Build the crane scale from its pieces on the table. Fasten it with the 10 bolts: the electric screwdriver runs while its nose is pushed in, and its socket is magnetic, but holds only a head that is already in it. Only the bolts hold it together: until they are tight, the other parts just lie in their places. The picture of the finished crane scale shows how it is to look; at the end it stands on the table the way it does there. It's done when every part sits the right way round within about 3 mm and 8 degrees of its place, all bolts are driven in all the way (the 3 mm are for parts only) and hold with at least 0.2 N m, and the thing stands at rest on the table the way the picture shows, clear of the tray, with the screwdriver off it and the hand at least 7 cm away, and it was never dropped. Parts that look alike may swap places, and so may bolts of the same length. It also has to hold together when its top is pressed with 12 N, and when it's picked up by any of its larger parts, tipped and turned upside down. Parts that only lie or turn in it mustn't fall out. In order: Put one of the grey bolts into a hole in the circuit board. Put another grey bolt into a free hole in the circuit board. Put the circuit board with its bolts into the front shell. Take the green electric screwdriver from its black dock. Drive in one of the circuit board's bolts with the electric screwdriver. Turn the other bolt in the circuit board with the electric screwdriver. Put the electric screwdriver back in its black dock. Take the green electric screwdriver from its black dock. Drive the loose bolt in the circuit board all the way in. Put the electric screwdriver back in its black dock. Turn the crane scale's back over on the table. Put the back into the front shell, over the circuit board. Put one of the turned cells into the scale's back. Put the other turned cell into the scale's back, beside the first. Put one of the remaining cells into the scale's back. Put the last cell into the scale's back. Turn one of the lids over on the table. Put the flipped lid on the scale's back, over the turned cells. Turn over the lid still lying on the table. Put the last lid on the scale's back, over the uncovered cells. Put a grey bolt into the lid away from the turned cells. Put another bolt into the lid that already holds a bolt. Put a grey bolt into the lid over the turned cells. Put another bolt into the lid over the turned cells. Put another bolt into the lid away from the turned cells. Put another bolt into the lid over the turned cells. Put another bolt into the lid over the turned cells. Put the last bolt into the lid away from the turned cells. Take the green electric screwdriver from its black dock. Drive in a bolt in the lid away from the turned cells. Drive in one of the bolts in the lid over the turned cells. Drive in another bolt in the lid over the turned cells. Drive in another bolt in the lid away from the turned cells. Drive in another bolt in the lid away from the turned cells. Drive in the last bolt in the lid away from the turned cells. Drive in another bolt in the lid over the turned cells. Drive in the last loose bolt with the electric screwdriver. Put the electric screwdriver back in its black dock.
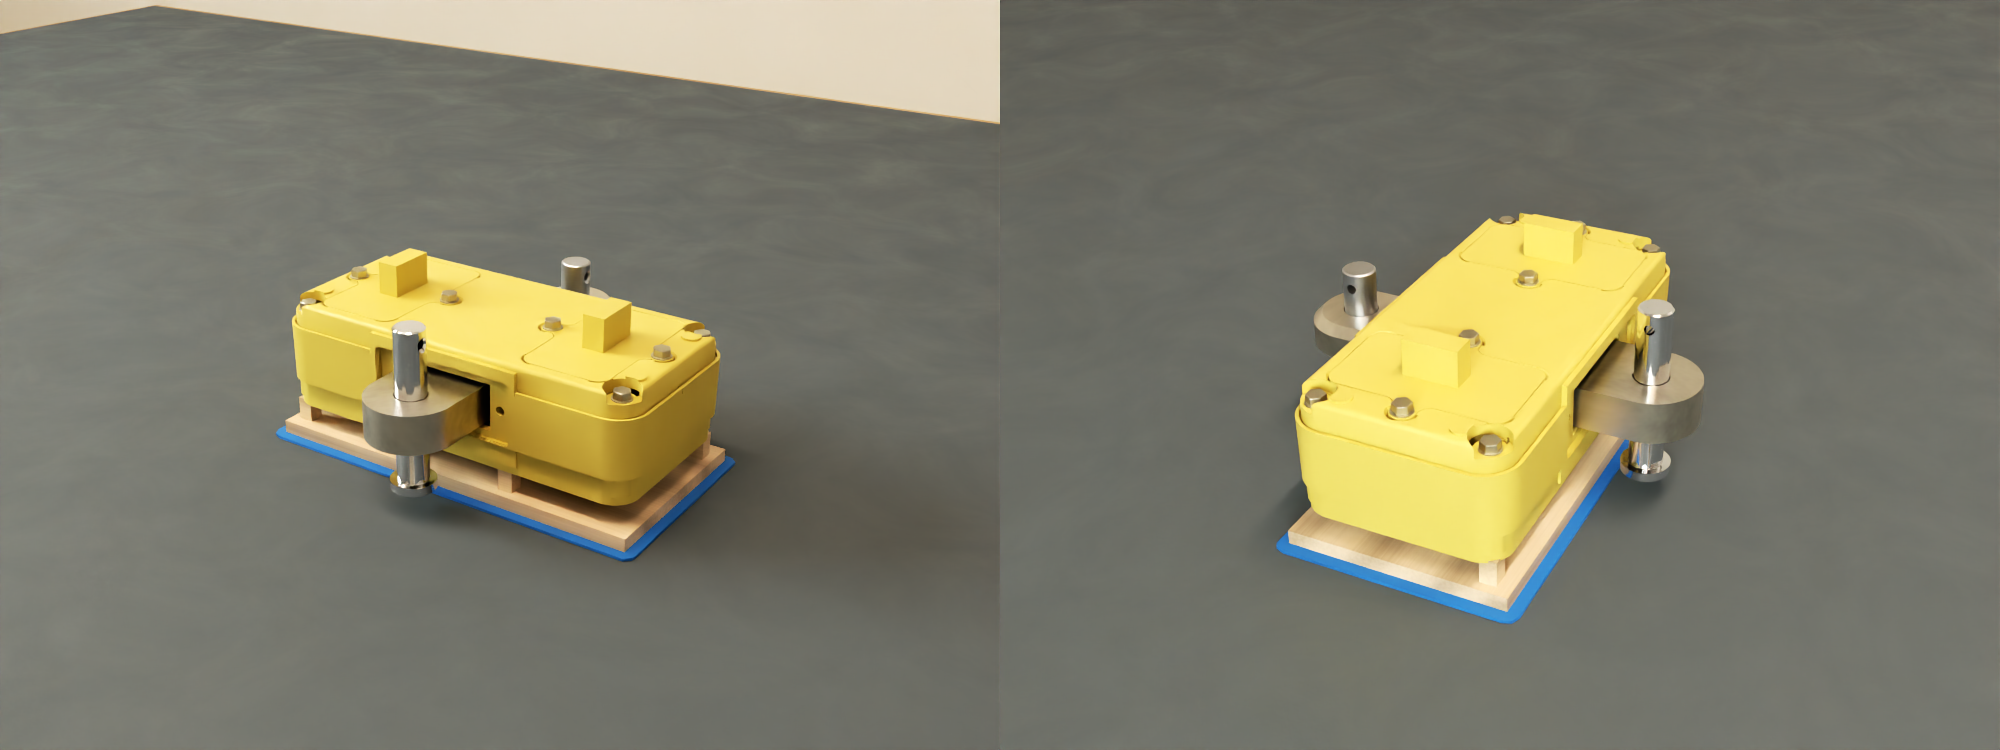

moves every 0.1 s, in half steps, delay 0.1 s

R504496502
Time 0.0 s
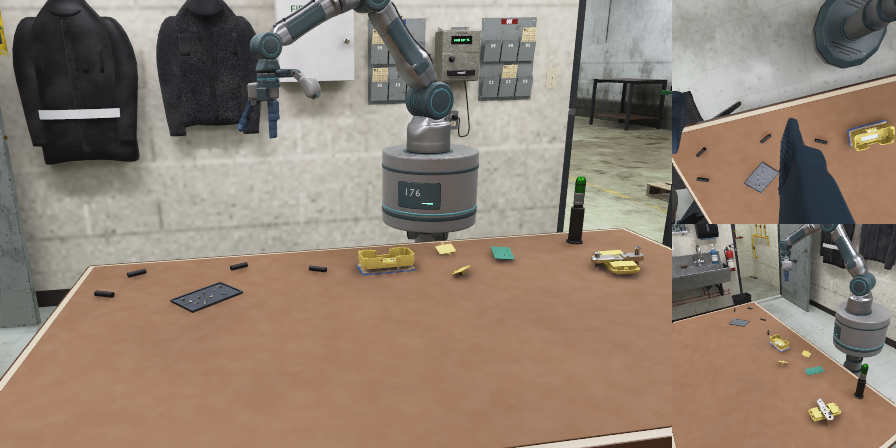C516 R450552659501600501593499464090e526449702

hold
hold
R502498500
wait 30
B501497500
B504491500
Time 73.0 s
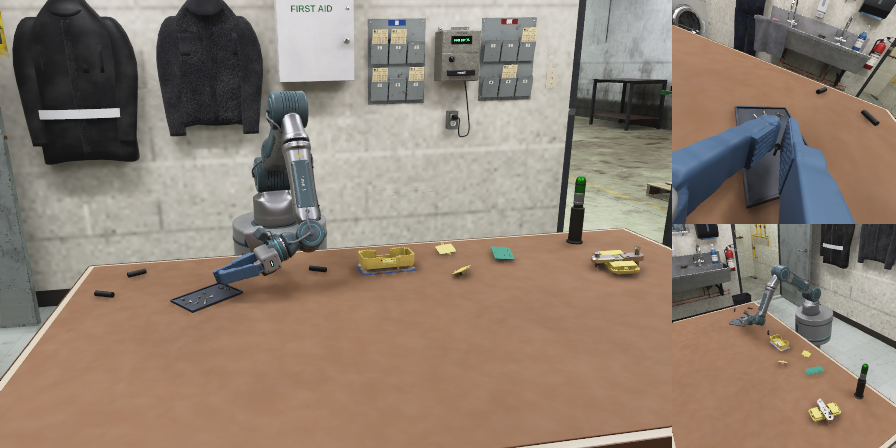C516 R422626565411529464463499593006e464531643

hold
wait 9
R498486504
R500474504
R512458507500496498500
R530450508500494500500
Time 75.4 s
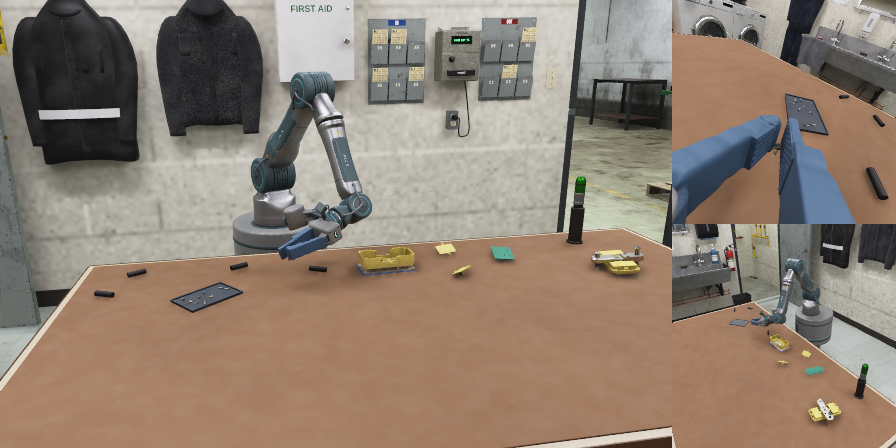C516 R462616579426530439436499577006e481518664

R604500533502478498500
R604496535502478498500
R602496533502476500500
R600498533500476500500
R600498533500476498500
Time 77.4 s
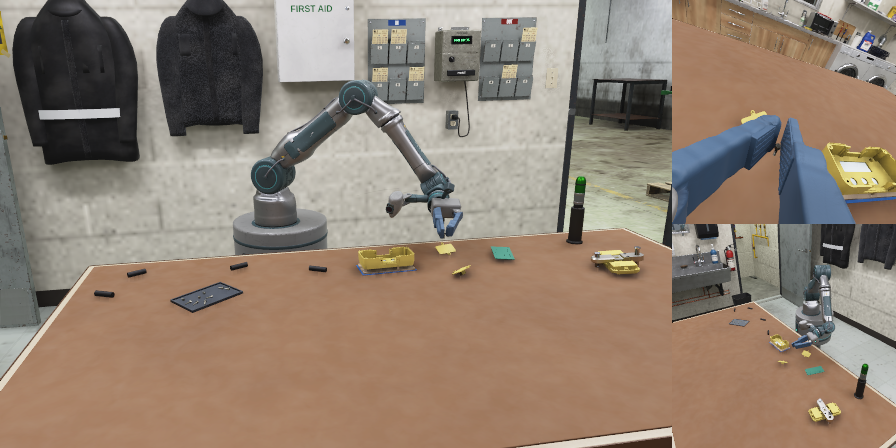C516 R574615615496530405400495503006e515526698

R604502535500476500500
R604500537500474500500
R604500539498474500500
R604500541498476500500
R602502539500476502500
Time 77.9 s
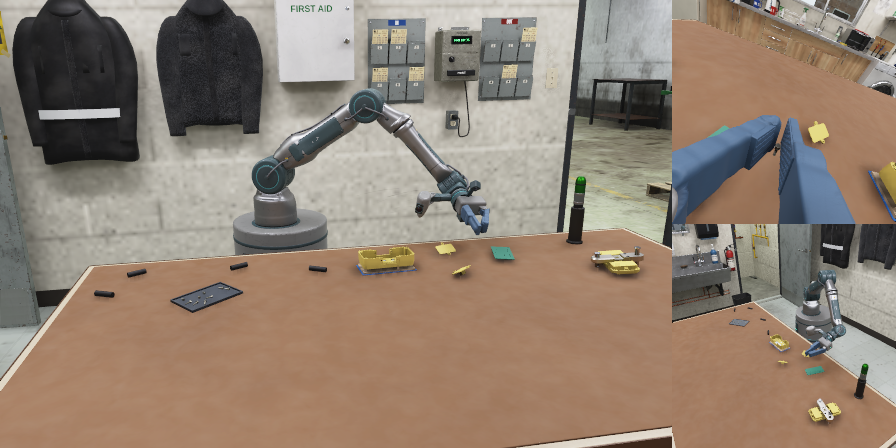C516 R602616625516530406402494482006e523534703

R596502533500476502500
R579510526500480500500
R557520521500486498500
R531524514500490498500
R512520507
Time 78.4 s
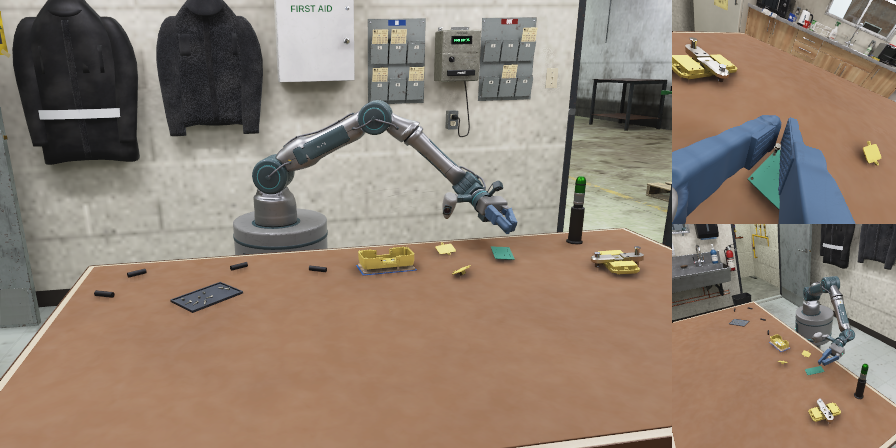C516 R623618632530530409406493466006e529543706

R502512502500498500500
hold
hold
hold
hold
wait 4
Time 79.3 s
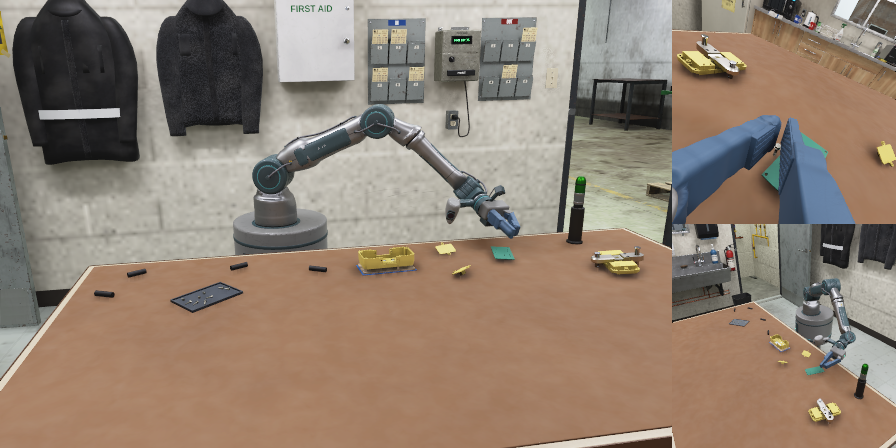C516 R627622634533530410407493463006e530546706

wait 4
R498498500
R498504504
R498510506
R500512508
R500512506
R500512506
R498508504498500500500
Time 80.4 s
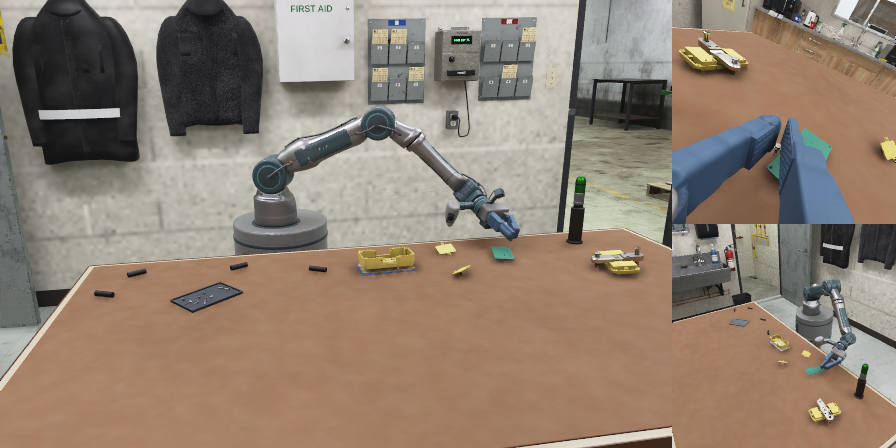C516 R627625635533530410407493463006e531547706

R498502502
hold
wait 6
R498498502
R496500502
R496504502
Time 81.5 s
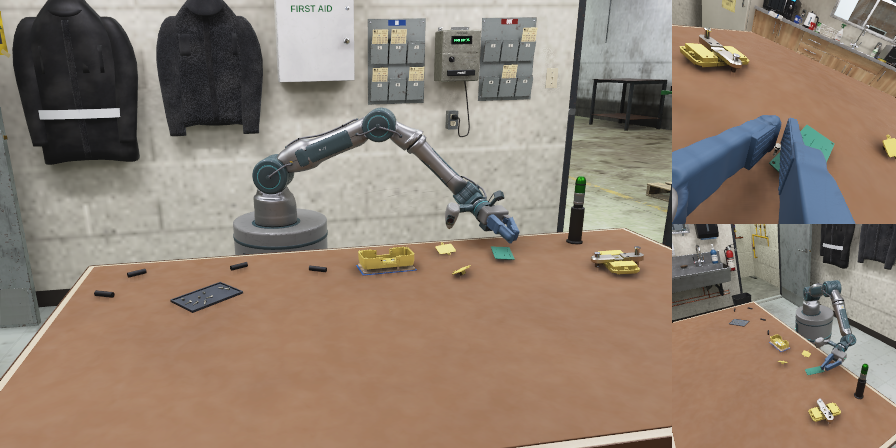C516 R627627635533529410407493463006e532549707

R496506502
R496508502
R496506502
R496504500
R496504500
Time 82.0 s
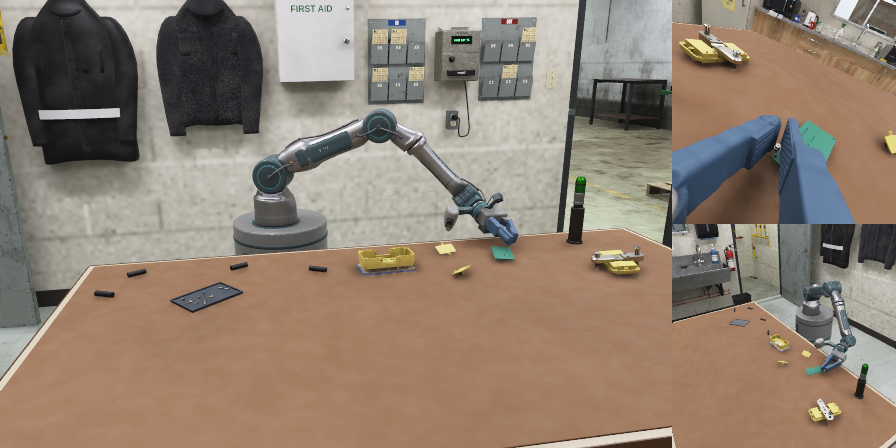C516 R626629636533529410407493463006e532550707

hold
R498500498
R498500498
R496500498
R498500498
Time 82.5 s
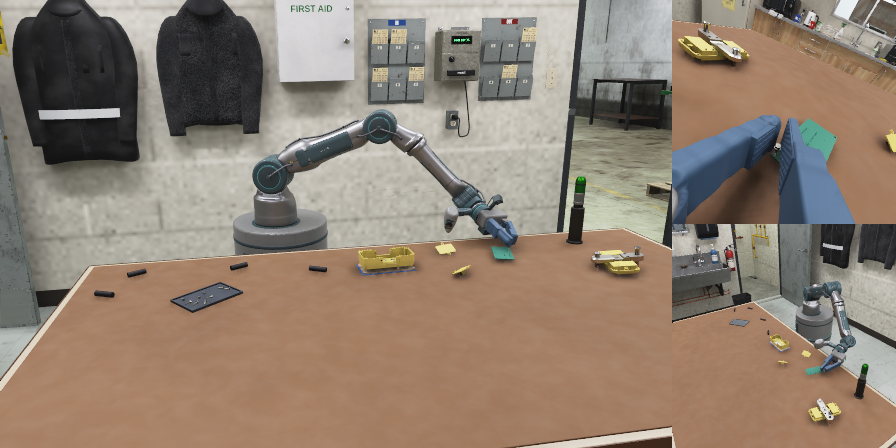C516 R626630635533529410407493463006e533550706

hold
R500500498
R498500498
R498500498
R498500500
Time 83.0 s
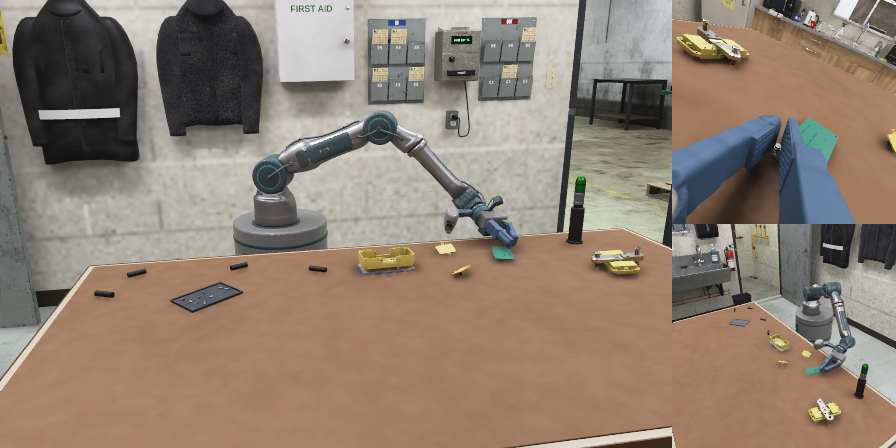C516 R626631635533529410407493463006e533551706

R500500500
hold
hold
hold
hold
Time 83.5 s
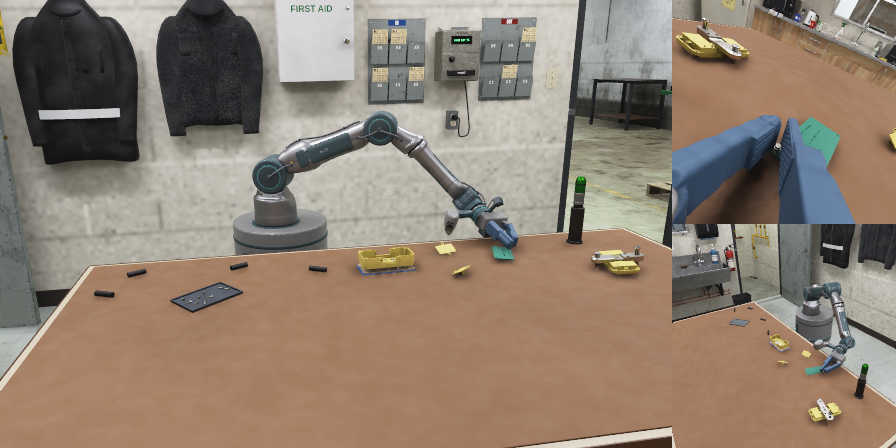C516 R626631635533529410407493463006e533551706

hold
hold
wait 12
R498496502500500500514
R498496502500500500507
hold
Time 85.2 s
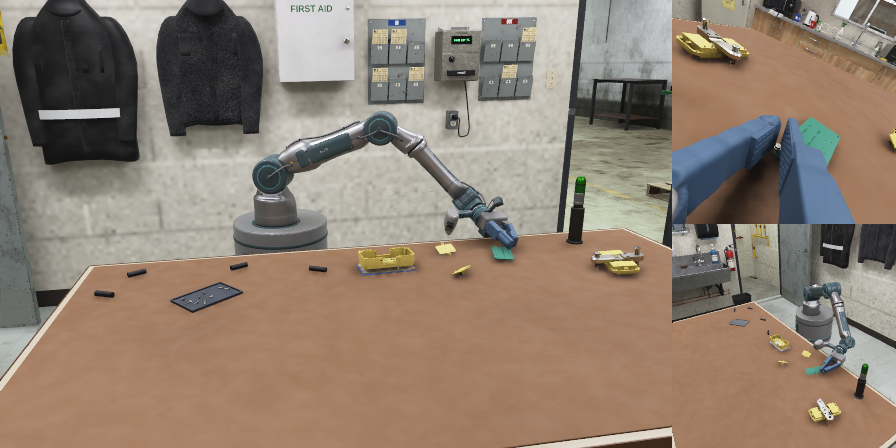C516 R626631635533529410407493463006e533551706

hold
hold
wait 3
R496496500
hold
R496492500
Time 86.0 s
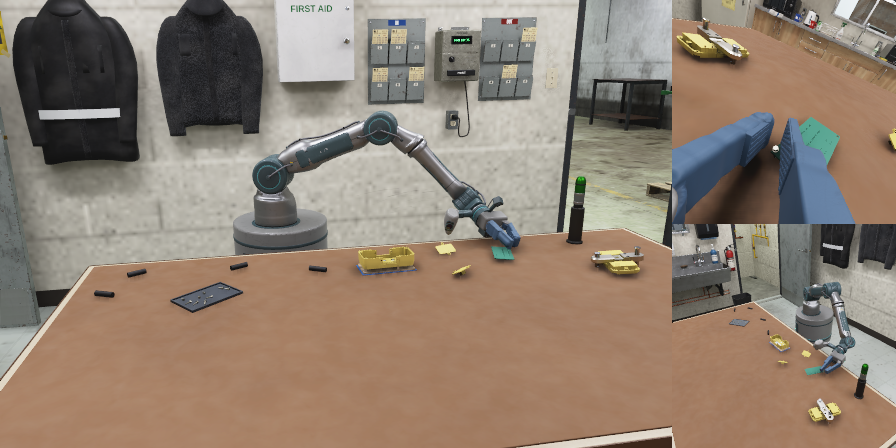C516 R626631635533529410407493463013e533551706

R496484500
R498474500
R498472500
R498478502
R498486502
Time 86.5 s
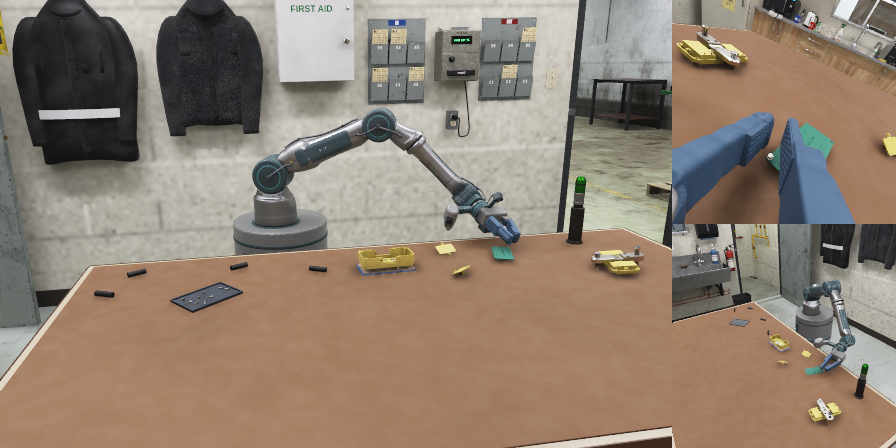C516 R626627635533529410407493463013e532548706

hold
hold
hold
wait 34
R498492500
R496480500
